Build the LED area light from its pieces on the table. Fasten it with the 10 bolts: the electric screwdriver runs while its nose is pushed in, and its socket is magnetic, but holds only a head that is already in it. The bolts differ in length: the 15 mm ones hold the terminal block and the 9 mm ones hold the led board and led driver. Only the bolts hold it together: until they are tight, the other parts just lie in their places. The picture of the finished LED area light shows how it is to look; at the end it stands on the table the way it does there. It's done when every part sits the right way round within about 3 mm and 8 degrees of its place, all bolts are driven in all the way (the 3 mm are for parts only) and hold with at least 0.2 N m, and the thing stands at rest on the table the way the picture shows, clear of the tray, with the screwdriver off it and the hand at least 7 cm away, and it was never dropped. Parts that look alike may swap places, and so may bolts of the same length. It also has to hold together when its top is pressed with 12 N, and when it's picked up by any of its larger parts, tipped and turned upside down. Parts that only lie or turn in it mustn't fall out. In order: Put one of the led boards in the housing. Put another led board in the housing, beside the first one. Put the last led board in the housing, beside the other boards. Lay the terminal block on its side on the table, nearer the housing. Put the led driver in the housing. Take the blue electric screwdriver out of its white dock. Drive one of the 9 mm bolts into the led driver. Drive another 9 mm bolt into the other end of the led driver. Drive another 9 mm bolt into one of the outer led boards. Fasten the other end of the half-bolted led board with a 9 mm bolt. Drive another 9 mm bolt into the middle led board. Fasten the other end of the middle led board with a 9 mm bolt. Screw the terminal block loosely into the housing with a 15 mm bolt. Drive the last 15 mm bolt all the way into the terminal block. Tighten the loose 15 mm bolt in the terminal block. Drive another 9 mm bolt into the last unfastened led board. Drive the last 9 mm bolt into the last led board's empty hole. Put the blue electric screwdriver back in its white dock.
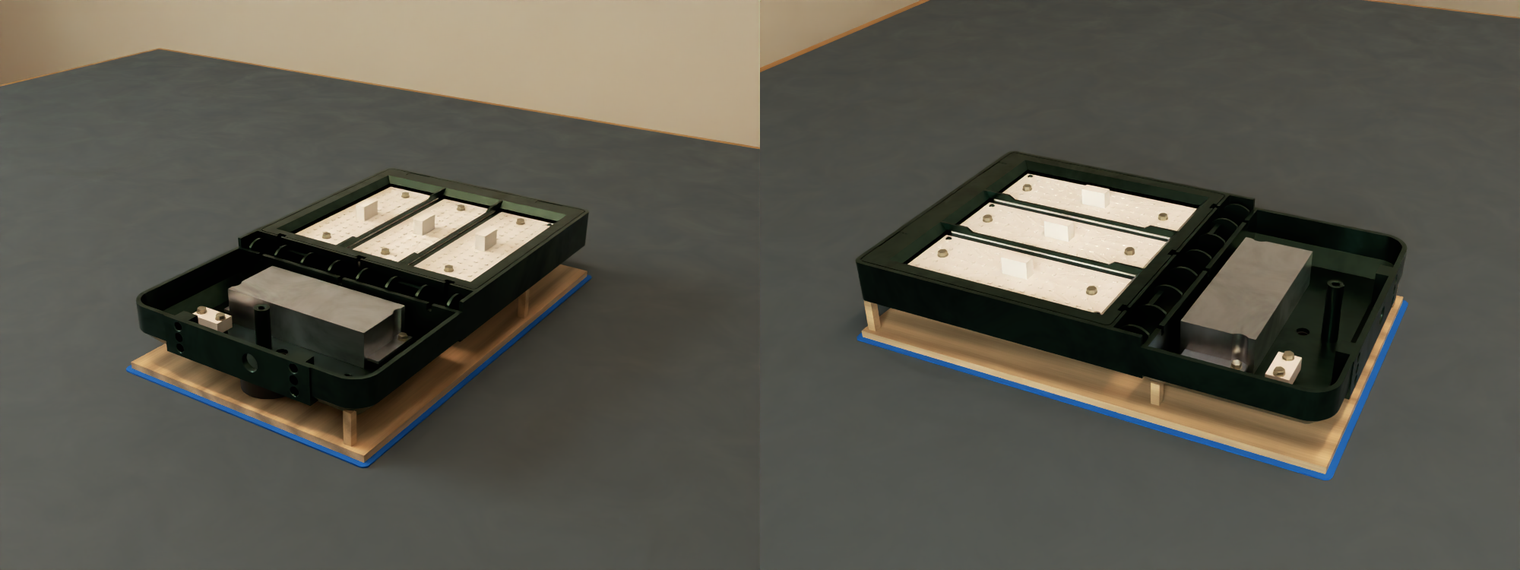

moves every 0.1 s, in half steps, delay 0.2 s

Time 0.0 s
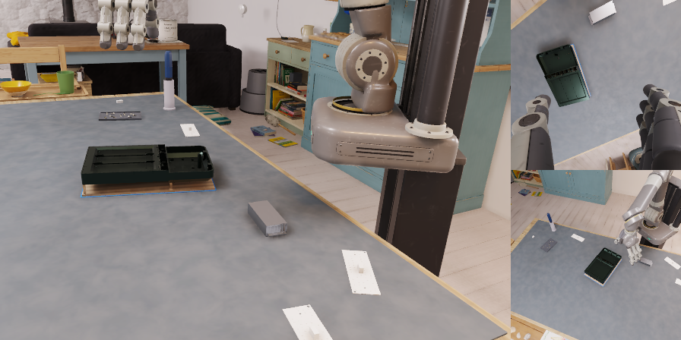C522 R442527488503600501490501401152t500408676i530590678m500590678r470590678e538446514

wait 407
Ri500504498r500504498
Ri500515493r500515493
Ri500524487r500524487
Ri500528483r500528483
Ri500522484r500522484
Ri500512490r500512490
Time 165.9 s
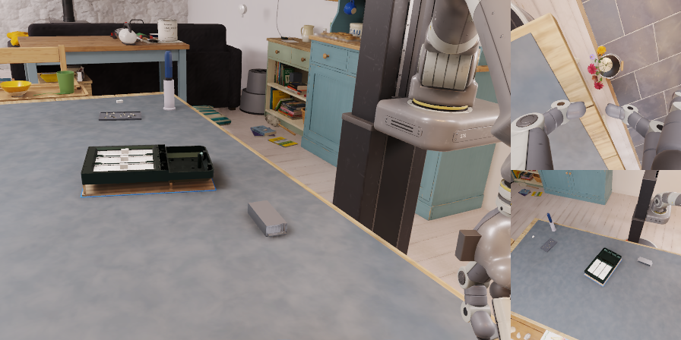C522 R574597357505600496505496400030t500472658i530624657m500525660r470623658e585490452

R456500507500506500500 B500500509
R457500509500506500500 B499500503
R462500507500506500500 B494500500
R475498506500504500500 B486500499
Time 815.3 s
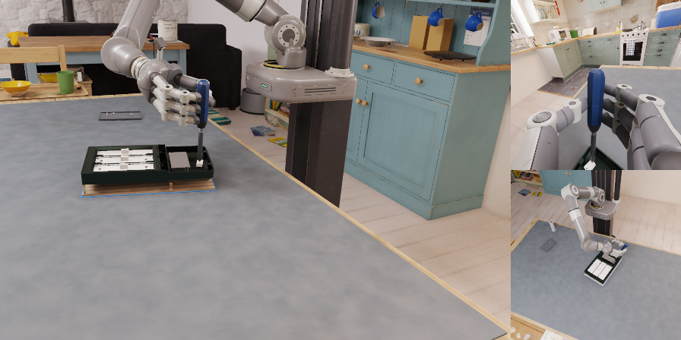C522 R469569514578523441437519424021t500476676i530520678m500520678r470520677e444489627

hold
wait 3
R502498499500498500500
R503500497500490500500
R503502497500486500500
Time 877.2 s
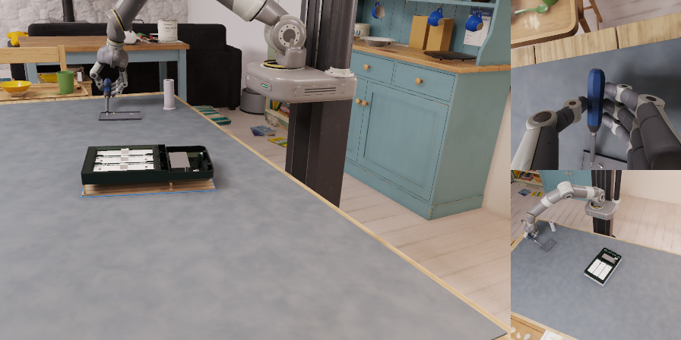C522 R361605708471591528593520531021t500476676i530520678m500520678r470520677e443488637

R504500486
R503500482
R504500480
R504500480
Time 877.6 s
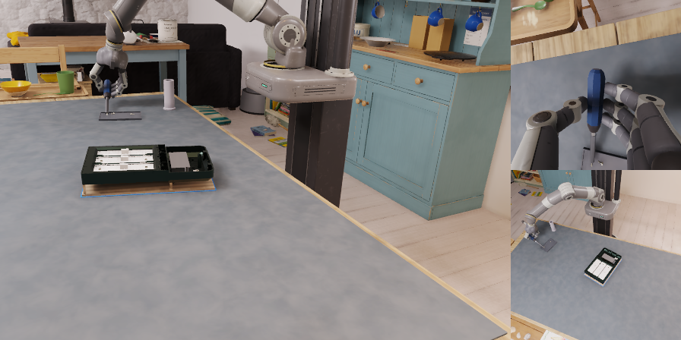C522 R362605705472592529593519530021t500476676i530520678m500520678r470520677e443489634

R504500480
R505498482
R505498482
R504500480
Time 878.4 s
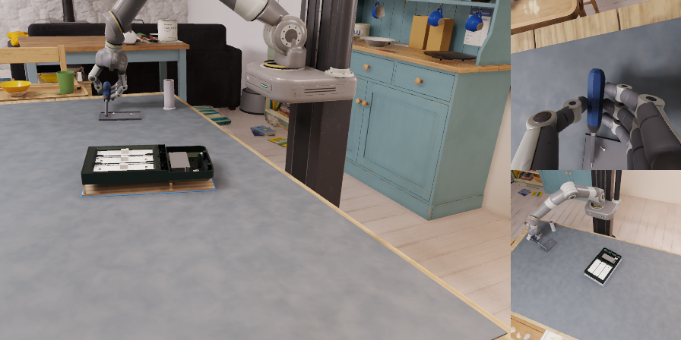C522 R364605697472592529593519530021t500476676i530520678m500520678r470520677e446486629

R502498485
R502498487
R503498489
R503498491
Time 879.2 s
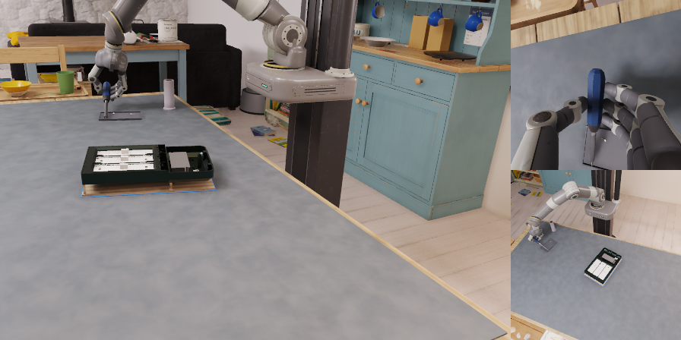C522 R365605692472591529593519530021t500476676i530520678m500520678r470520677e447485626

hold
hold
hold
hold
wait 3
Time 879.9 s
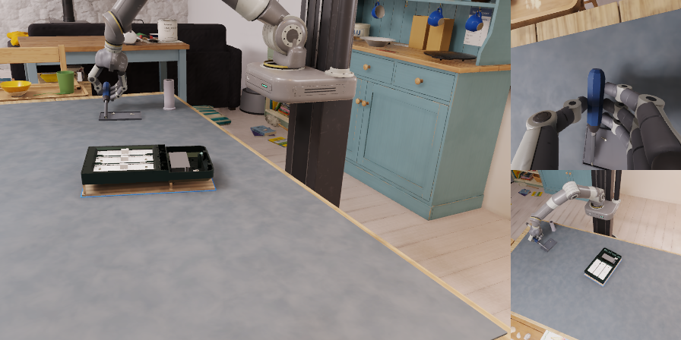C522 R365605692472591529593519530021t500476676i530520678m500520678r470520677e447485626

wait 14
R503502495500498500500
R503502495497496505500
R503502495497496511500
R503502497496494516500
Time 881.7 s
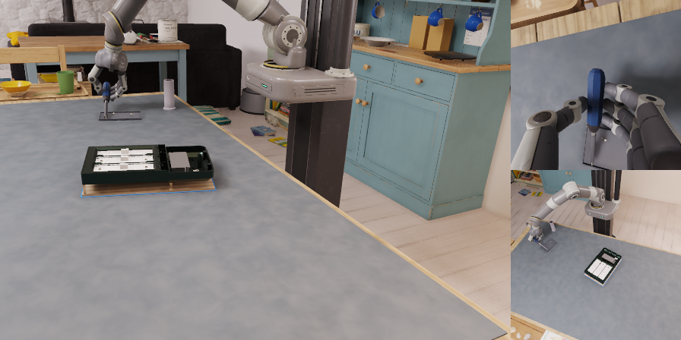C522 R365605692471591529593519531021t500476676i530520678m500520678r470520677e448484627

R505502496495492516500
R503502497498496507500
R501500496502502493500
R496498493504506484500
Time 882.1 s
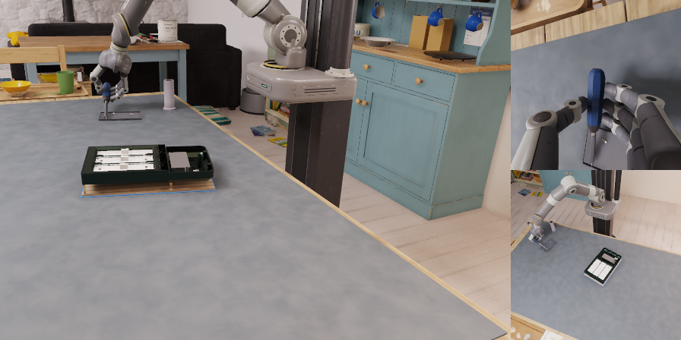C522 R366605693461589525589530534021t500476676i530520678m500520678r470520677e451478635

R496498493504508480500
R496500495506508477500
R496500495506508479500
R496500495505508482500
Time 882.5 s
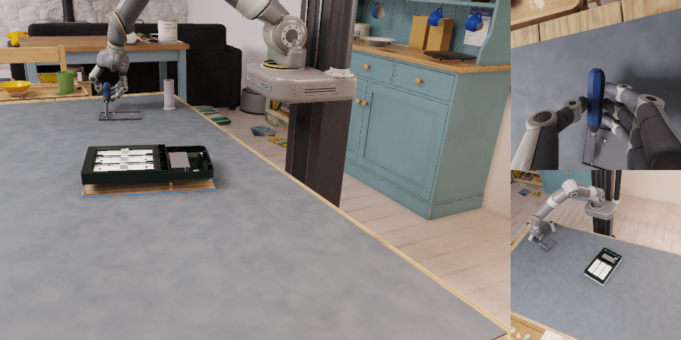C522 R365605692473592529594518531021t500476676i530520678m500520678r470520677e446487624

R498500494504506484500
R499500496503504491500
hold
R501500496
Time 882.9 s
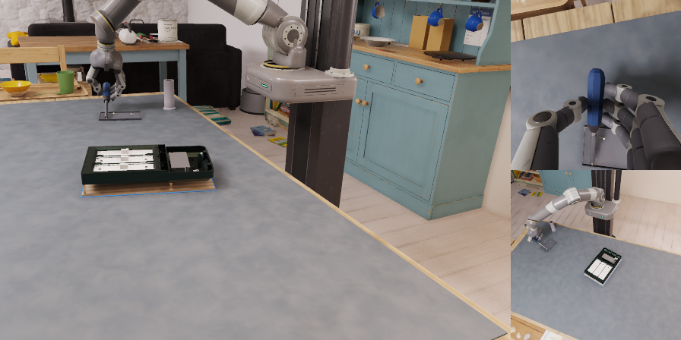C522 R365605692486593533596505526021t500476676i530520678m500520678r470520677e443495621

hold
hold
hold
hold
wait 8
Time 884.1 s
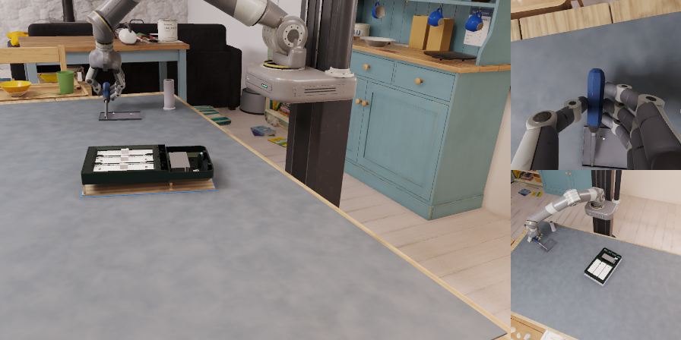C522 R365605692487593534596504526021t500476676i530520678m500520678r470520677e443495620

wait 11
R501500498
R500498500
R499498504499498504500
R501498510498496513500
R502496512495494518500
R502496512495494518500
R500498508498494513500
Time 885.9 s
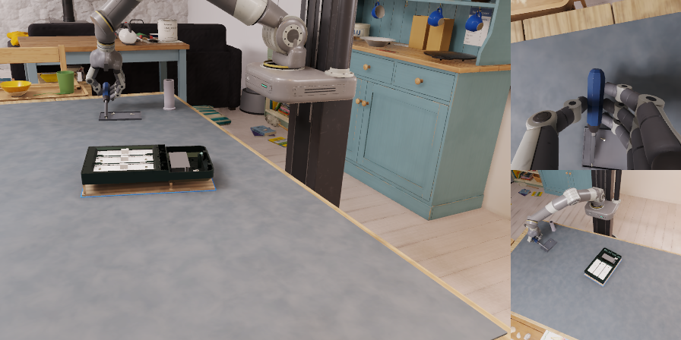C522 R364605693480593532595511528021t500476676i530520678m500520678r470520677e445490624

hold
R501496502499500502500
hold
R500498500
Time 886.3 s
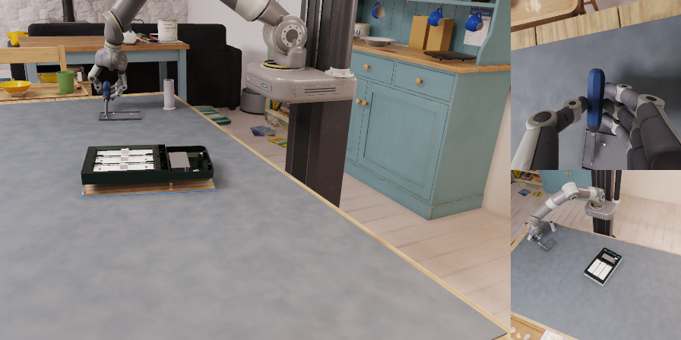C522 R364605695472592529593518531021t500476676i530520678m500520678r470520677e446486627

hold
hold
hold
hold
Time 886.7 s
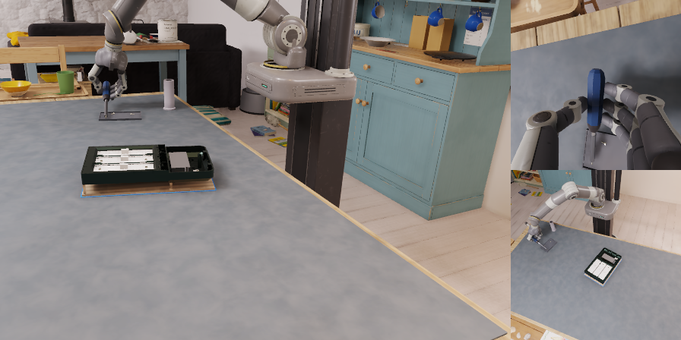C522 R364605695472592529593519530021t500476676i530520678m500520678r470520677e446486627

hold
hold
hold
hold
hold
hold
hold
hold
hold
hold
hold
hold
hold
hold
hold
hold
Rr500490496
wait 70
R501496502
R500484506500498500500
R499472504499496498500
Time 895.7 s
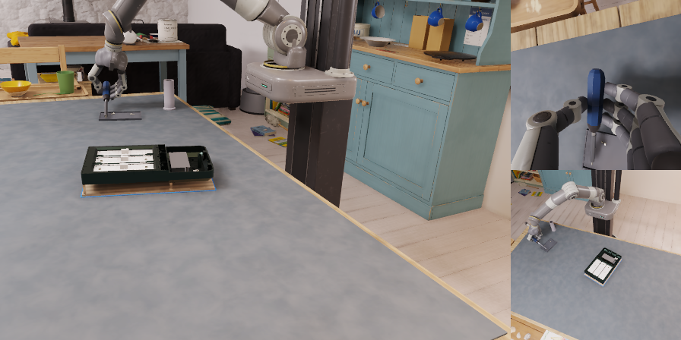C522 R364604695472592529593519530021t500476676i530520678m500520678r470520677e446486627

R504470480496486493500
R508476450494474487500
R512480429492468486500
R513484421491464484500
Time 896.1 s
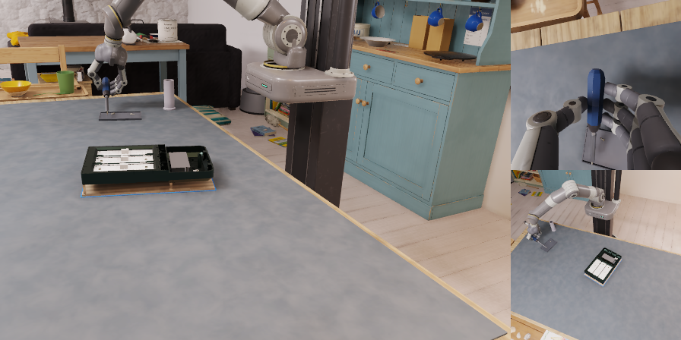C522 R365599692473593525591516538021t500476676i530520678m500520678r470520677e449482628

R514484416490460482500
R514482414488458483500
R519482411487456483500
R523482409485456486500
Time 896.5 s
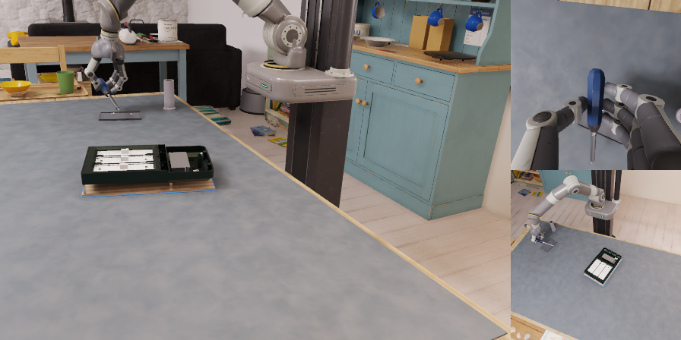C522 R368596675480597512578509562021t500476676i530520678m500520678r470520677e454476628

R526482406483456486500
R529482403483454486500
R530480405483452486500
R532480407482454489500
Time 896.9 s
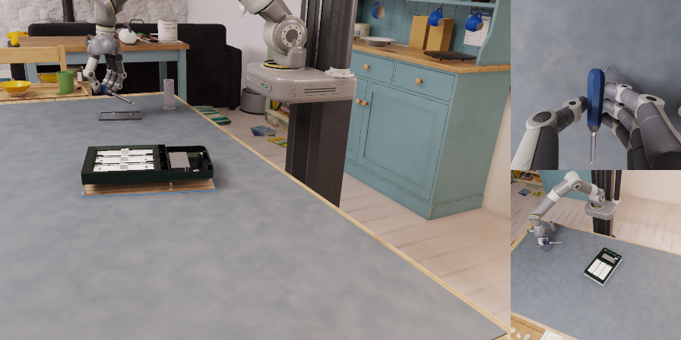C522 R374592655489599496554509584021t500476676i530520678m500520678r470520677e458471630

R535480408480454489500
R537482409478454490500
R535480410477454492500
R538480411477454494500
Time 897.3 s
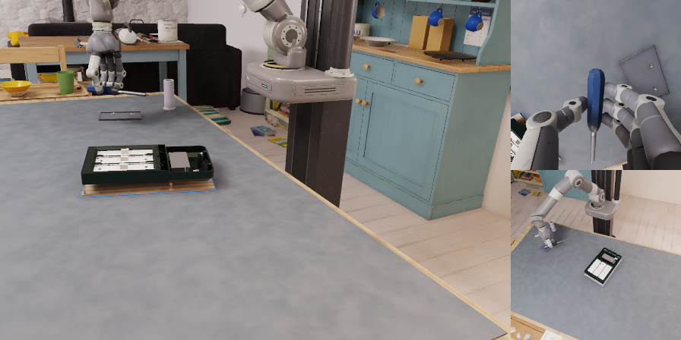C522 R382587635501598482522518596021t500476676i530520678m500520678r470520677e461469631

R540482412477454494500
R540484412475454495500
R541484414474454496500
R543482416472454496500m500487495
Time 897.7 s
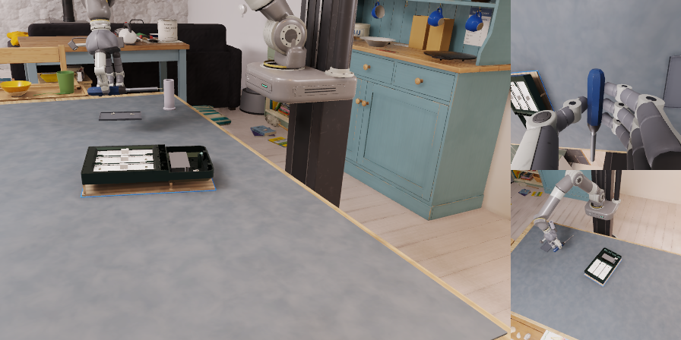C522 R391584616514594468489533594021t500476676i530520678m500520678r470520677e462467632

R547482415470456499500
R551484413470458499500
R552482417468458499500
R551482422466458500500
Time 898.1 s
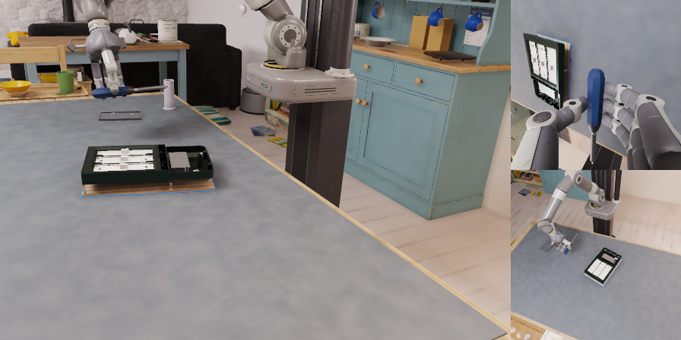C522 R401580597528586457460551576021t500476676i530520678m500520678r470520677e462468633

R551482426466460500500
R551482426467460502500
R553480427465462502500
R555478433463464503500
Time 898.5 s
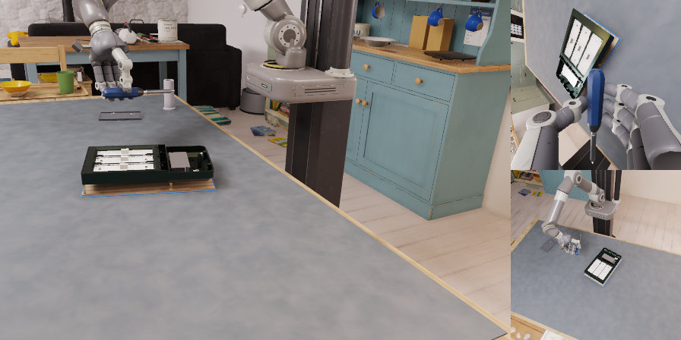C522 R412577580543574449440566545021t500476676i530520678m500520678r470520677e460469633

R554478438461464503500
R554480438461464501500
R555482439461466501500
R556482443459470504500
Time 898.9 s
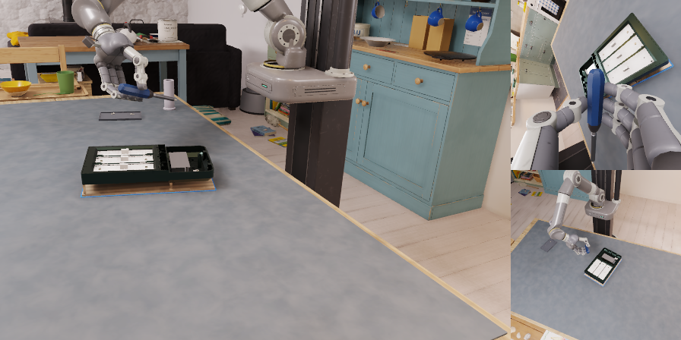C522 R424572565556561444430571506021t500476676i530520678m500520678r470520677e457472634

R556482445457472505500
R555482446457472503500
R551484447457472503500
R550484451457474503500
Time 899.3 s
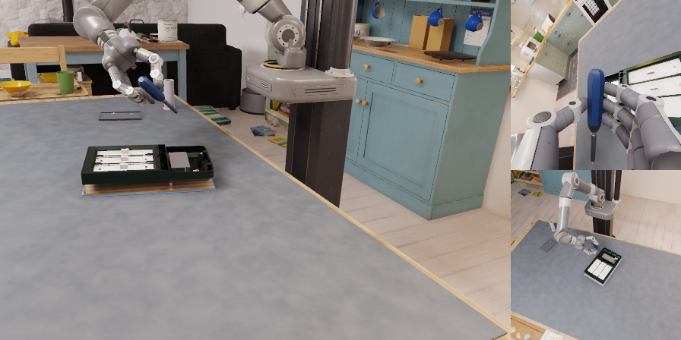C522 R437569552569544442431564467021t500476676i530520678m500520678r470520677e453476634

R551482455455476503500
R552482457455478503500
R550486460455482503500
R549488462454484501500
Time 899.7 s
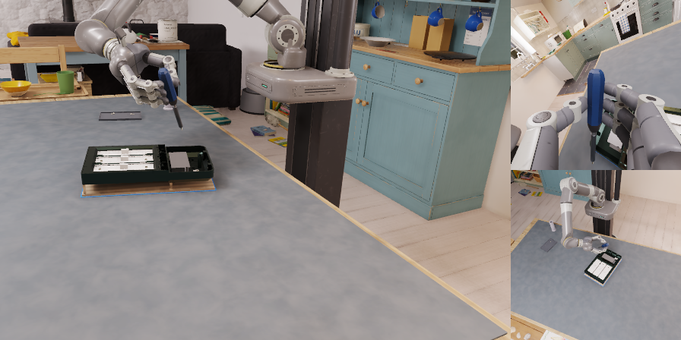C522 R448565540579527445440545435021t500476676i530520678m500520678r470520677e447483634

R545494468456484501500i500490497
R539498469459486502500
R534502475463490501500
R528506481470492499500
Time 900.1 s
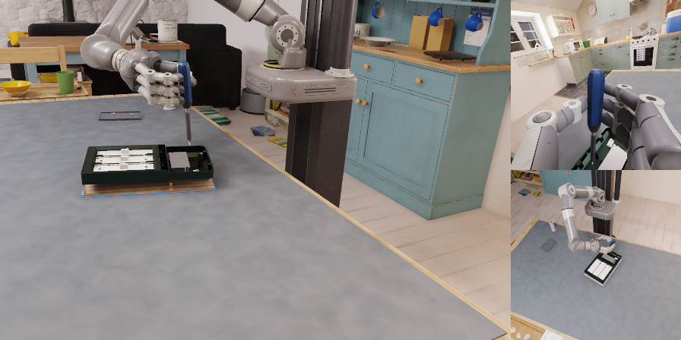C522 R459563532586510450449518416021t500476676i530520678m500520678r470520677e440494633

R517512488481496499500
R510514493490498501500
R505518496
R501518498
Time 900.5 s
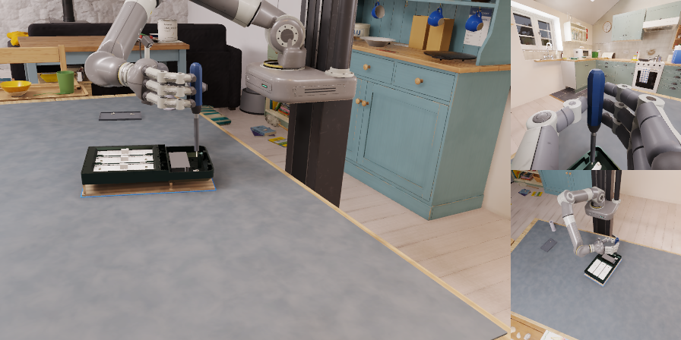C522 R464565527589500454454501411021t500476676i530520678m500520678r470520677e436502632

R500512500
hold
hold
hold
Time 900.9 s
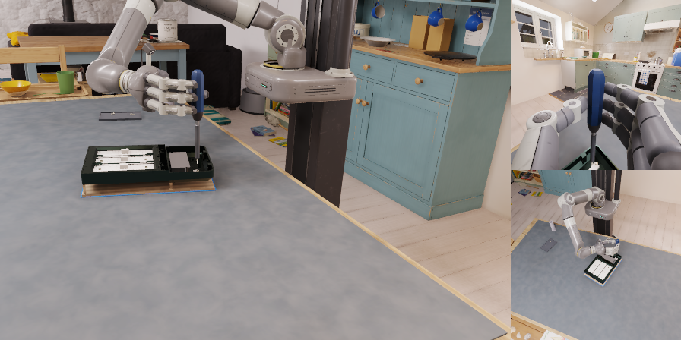C522 R465568527589500454454500411021t500476676i530520678m500520678r470520677e436504631

hold
Rr500490497
hold
hold
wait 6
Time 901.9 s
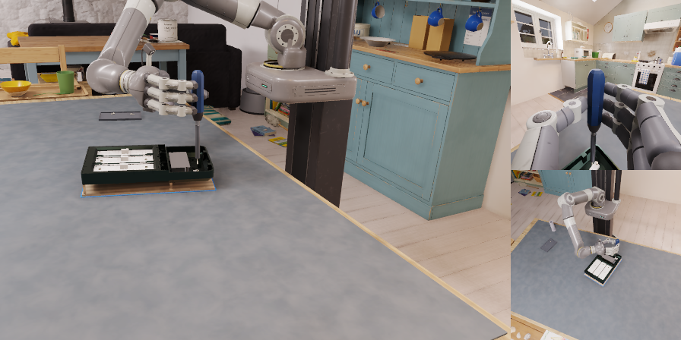C522 R465568527589500454454500411021t500476676i530520678m500520678r470520677e436504631

hold
hold
hold
hold
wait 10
